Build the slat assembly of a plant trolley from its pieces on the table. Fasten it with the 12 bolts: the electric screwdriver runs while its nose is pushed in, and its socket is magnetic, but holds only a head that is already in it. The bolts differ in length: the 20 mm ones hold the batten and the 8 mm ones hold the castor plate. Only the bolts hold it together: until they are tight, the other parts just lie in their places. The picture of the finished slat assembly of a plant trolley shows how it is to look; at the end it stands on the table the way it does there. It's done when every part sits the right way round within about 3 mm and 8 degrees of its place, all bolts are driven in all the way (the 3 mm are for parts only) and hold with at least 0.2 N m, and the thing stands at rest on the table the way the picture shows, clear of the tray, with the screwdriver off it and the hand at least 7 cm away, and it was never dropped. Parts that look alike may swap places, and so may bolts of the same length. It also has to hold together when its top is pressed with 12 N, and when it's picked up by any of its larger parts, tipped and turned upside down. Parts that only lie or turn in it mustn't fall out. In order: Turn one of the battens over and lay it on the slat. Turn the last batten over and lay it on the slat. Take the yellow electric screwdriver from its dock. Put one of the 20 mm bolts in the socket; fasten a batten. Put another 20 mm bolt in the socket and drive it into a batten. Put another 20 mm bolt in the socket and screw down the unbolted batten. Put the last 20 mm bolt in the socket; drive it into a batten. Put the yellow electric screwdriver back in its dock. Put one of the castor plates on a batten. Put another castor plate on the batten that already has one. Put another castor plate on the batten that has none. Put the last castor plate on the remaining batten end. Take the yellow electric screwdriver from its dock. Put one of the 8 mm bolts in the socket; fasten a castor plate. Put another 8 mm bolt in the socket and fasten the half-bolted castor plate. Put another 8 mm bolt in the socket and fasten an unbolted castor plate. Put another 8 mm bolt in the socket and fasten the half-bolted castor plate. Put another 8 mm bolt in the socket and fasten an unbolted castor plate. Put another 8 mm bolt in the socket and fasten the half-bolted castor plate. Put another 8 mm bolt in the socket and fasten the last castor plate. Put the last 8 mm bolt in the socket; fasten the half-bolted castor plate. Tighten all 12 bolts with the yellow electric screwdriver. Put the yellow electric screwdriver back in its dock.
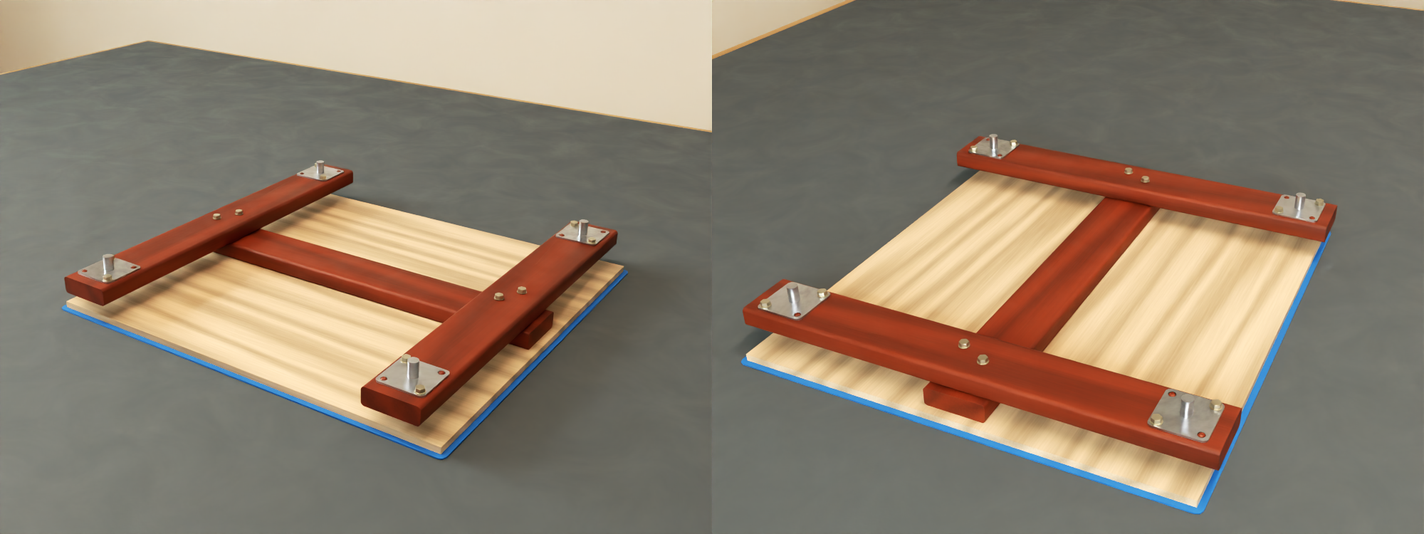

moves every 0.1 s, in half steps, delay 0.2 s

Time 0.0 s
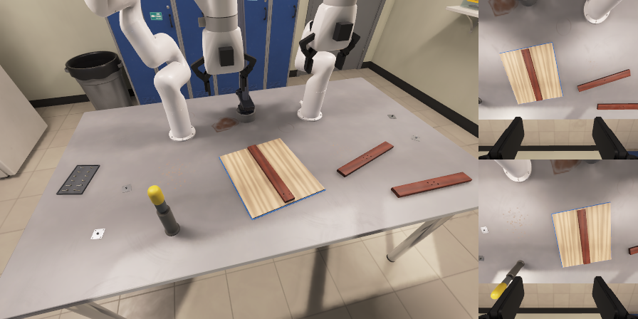C545 R490576395500600500598500521089e409526462 L562568409501600500598499520089e603525505

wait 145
L502502499500498500469
L509506496500496500500
L521516493500492500500
L534526489500486500500
L550538483500480500500
L563548476500474500500
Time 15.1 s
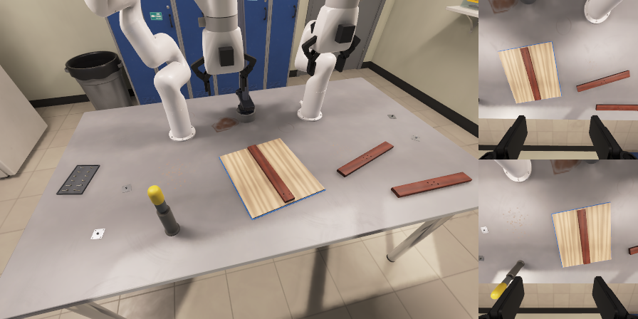C545 R490576395500600500598500521089e409526462 L564570408501600500597499523078e603525506

L571554474500468500500
L578560474500466500500
L577558476498468501500
L577560476498466499500
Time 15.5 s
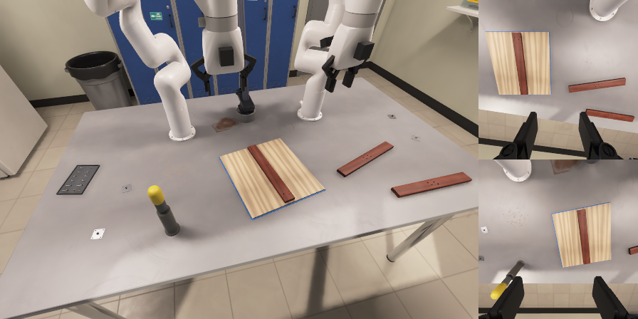C545 R490576395500600500598500521089e409526462 L577580404501600501591499542058e603525507

L578562474500466500500
L573562475500466500500
L575558475498466499500
L573558475498466499500
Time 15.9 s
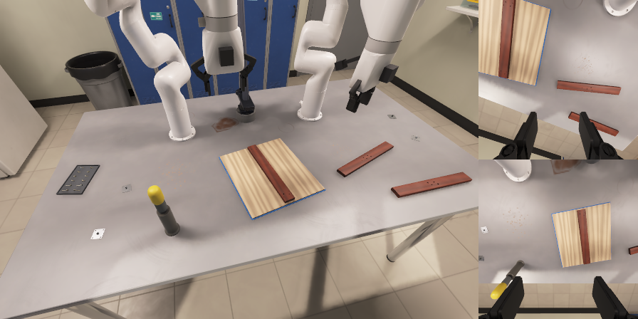C545 R490576395500600500598500521089e409526462 L594593398500600501578499563058e602524504

L576558473498466499500
L576560471498466499500
L578558472498468499500
L578560472500466500500
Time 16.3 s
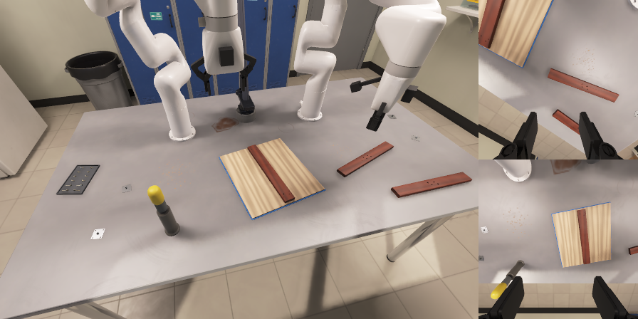C545 R490576395500600500598500521089e409526462 L611606393500600501559499581058e599523497

L578558472498466499500
L578562472498466499500
L578560472498466499500
L578560472498466499500
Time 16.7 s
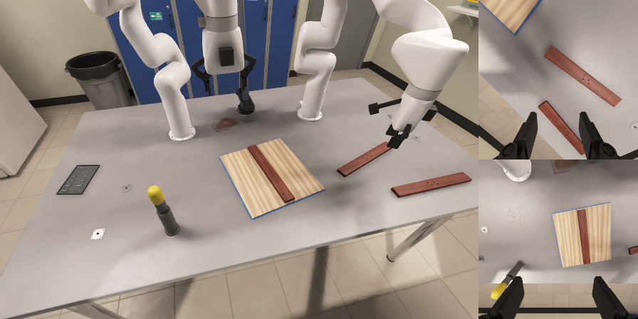C545 R490576395500600500598500521089e409526462 L628619387500600501537499593058e596524483

L576556471498468499500
L574556471498468499500
L572560472500466500500
L573562475500468500500
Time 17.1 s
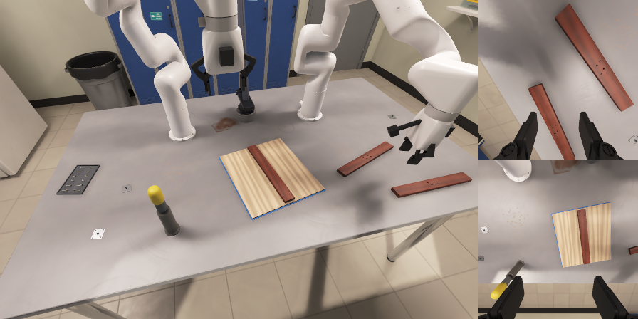C545 R490576395500600500598500521089e409526462 L645632381500600501512500599058e595529465

L567560477498472499500
L553556481498478499500e515544446
L537548485498484499500
L522544489499490498500
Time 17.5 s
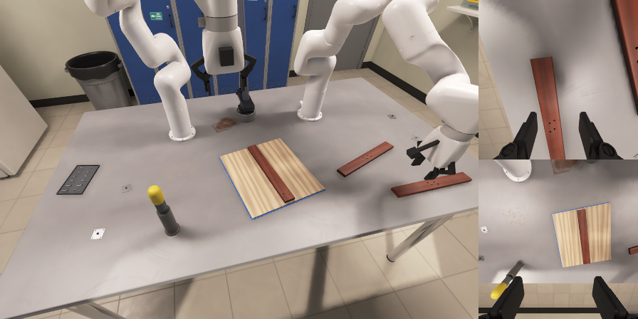C545 R490576395500600500598500521089e409526462 L660645376499600501488499599058e599539449

L514532495499494498500
L501522496
L502514501
L500508500
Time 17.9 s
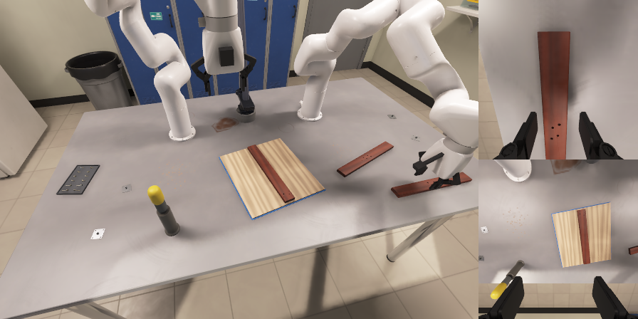C545 R490576395500600500598500521089e409526462 L666654373500600501479499598058e601545442

hold
L498500499
hold
hold
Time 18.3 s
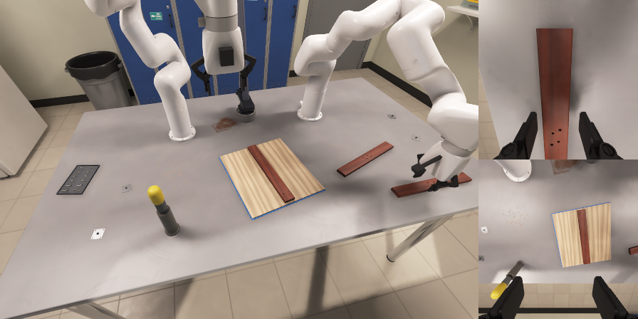C545 R490576395500600500598500521089e409526462 L666656373500600500479500598058e601546441

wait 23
L502502499
L503506497
L503512497
L503514497
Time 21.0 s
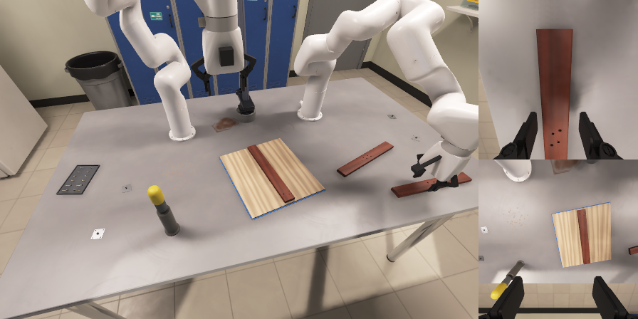C545 R490576395500600500598500521089e409526462 L666656373500600500479500598058e601546441

L504514499
L502510499500500500460
L499508498500500500460
L501502498500500500460
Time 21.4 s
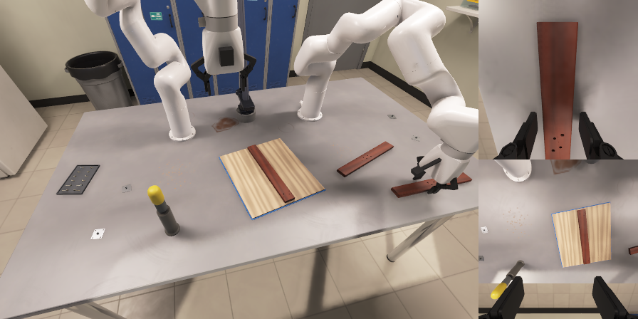C545 R490576395500600500598500521089e409526462 L667659373500600500479500598058e602548439

L500502500
L500500500500500500460
L500500500500500500490
L500500500500500500490
